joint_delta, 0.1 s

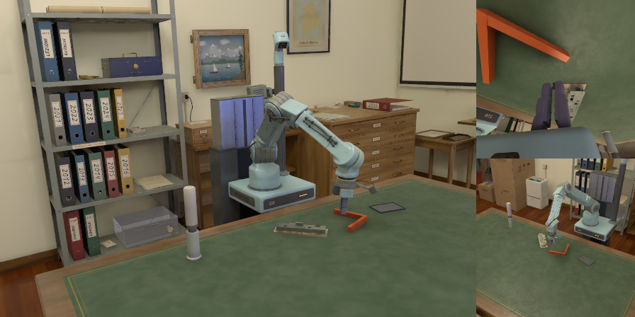R joints 25 50 35 84 -54 70 123, 641 -63 72, -4 -6 -100, 84 -54 0, 6. Torso joints 424. Base. Camera 1636 -1056 608, -84 49 -24, 51 86 -4

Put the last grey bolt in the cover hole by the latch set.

R475522439434452601489498 T499
